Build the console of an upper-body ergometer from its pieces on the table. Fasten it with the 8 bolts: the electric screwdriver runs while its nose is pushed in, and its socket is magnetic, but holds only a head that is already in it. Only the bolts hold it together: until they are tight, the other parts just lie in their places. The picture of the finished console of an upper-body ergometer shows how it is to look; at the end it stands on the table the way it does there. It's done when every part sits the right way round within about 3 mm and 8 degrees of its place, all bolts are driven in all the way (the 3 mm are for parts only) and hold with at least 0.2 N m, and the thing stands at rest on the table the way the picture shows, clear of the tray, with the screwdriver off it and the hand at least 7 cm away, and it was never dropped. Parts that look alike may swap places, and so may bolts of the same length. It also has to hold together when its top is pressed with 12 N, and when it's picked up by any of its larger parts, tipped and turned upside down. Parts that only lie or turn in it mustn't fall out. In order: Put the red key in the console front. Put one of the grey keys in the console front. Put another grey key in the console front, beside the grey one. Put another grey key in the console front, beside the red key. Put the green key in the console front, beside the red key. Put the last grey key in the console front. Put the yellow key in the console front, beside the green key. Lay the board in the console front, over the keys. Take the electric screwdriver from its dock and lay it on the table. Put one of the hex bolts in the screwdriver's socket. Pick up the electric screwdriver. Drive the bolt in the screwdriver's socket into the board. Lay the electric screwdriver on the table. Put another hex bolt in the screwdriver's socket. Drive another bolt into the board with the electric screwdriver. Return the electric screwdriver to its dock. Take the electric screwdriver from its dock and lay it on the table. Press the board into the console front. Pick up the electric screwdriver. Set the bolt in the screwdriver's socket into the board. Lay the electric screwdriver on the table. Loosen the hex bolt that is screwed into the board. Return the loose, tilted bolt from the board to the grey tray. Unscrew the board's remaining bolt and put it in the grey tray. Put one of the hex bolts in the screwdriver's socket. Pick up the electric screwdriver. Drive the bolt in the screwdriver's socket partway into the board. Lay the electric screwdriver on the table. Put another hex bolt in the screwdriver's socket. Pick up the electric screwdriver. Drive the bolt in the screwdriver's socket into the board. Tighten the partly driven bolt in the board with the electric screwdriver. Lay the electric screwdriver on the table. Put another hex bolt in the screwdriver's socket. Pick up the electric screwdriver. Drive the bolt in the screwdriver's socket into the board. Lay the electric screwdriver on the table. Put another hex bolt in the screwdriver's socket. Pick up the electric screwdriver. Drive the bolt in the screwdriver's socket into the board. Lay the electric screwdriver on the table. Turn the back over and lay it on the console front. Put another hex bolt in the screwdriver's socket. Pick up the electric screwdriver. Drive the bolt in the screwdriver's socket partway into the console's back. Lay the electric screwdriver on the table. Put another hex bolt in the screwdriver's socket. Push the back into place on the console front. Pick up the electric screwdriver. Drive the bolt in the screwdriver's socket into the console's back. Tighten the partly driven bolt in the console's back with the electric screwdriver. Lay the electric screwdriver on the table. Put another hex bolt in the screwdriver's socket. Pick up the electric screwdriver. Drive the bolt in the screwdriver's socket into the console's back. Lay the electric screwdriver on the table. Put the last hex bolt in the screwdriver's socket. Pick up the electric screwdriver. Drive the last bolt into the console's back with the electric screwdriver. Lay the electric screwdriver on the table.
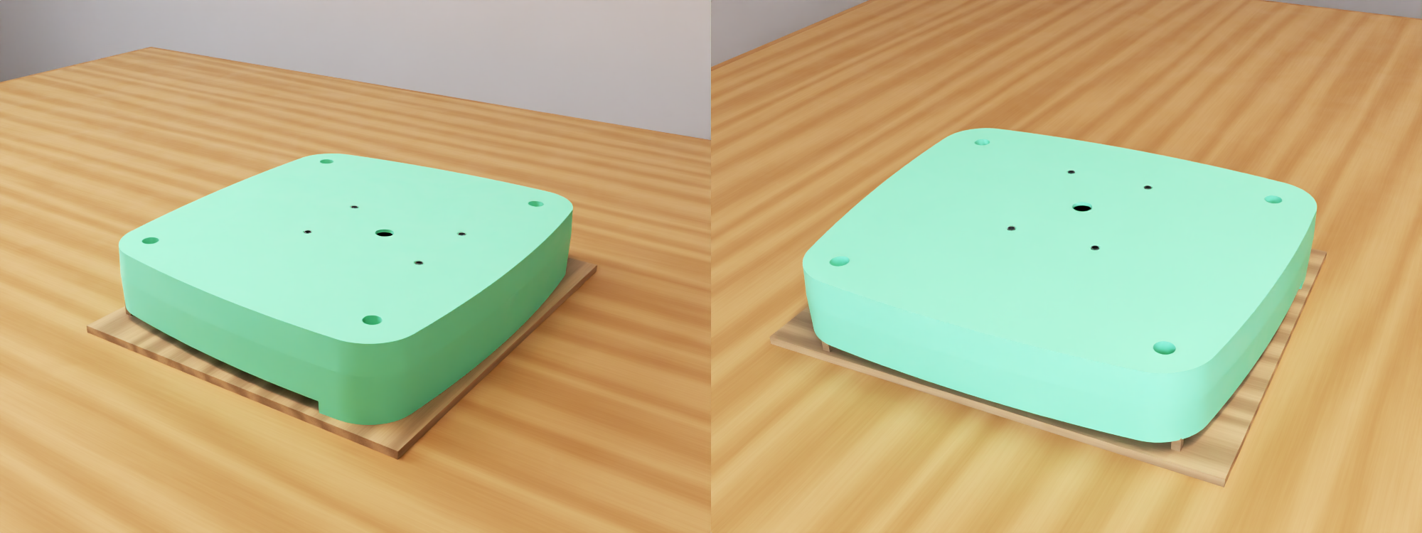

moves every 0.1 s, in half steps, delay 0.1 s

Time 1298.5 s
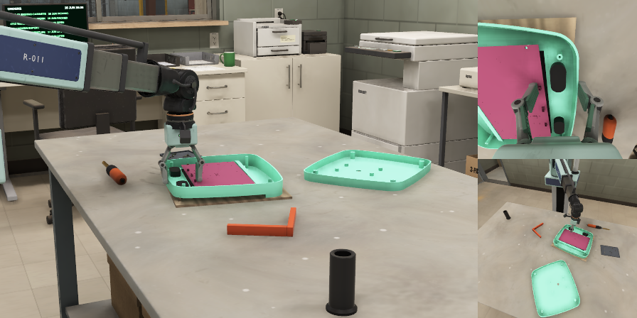C513 R464610651499600498403498475069e448545633

hold
hold
hold
hold
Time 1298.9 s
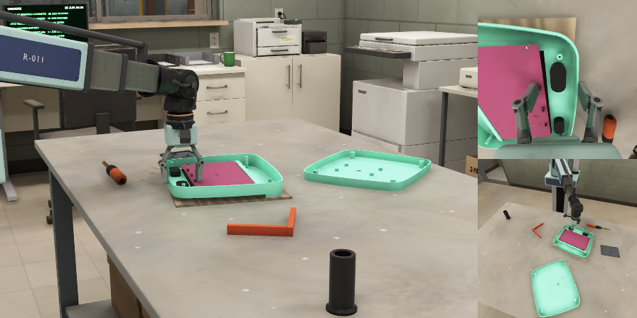C513 R464610651499600498403498475069e448545633

hold
hold
hold
hold
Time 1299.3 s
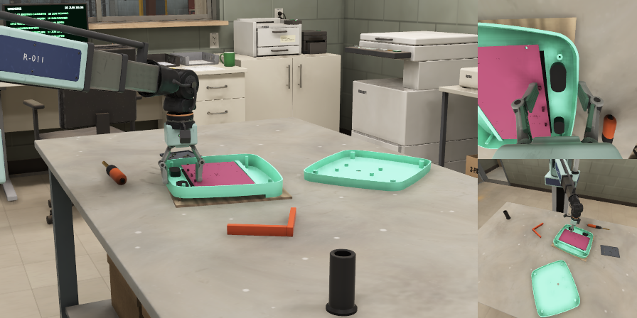C513 R464610651499600498403498475069e448545633

hold
hold
hold
hold
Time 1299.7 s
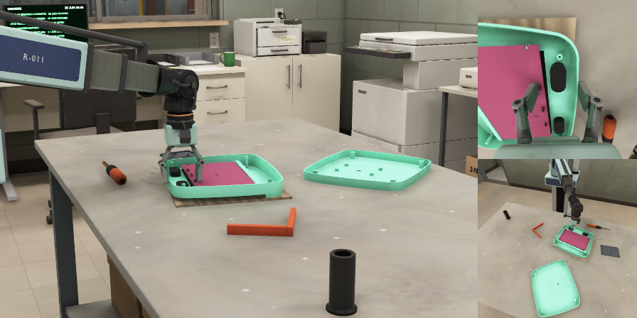C513 R464610651499600498403498475069e448545633

hold
hold
hold
hold
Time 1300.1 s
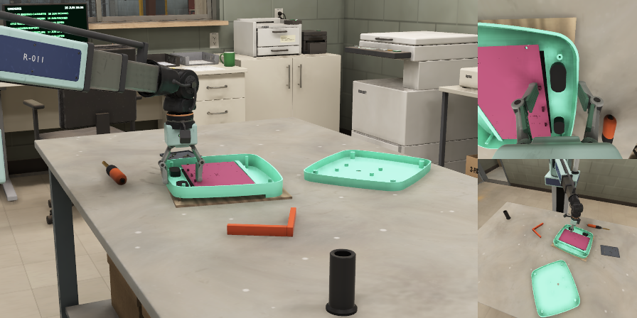C513 R464610651499600498403498475069e448545633

hold
hold
hold
hold
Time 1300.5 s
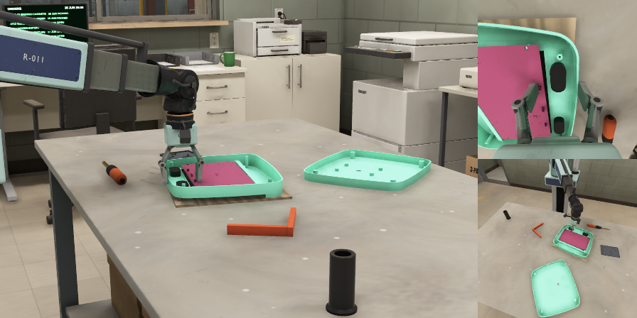C513 R464610651499600498403499475069e448545633

hold
hold
hold
hold
